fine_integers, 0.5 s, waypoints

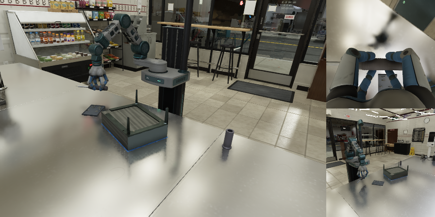R 495 -199 850, 0 0 -100, 26 97 0, 44, tips 0 -32 156, 31 0 156, 0 31 156, -31 0 156. Base. Camera 1423 970 1358, -76 -50 -41, -57 82 5
49501,-19928,84998,-4141,-31108,58,4434,0,-3222,15577,3141,0,15583,0,3112,15605,-3069,0,15559,0,0,0

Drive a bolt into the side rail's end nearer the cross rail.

50028,-20721,85133,-4136,-31118,89,2990,0,-1015,14656,-258,100,13683,0,-482,13508,230,100,13759,2,1,-3
